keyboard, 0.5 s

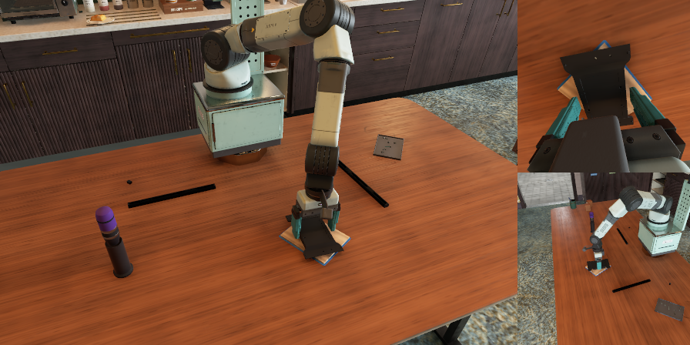R 143 713 711, 0 100 -1, 96 1 27, 92. Camera 1505, 0 59 80, 100 1 0

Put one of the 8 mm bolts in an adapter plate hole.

> d28 r29 w12 q14 x6
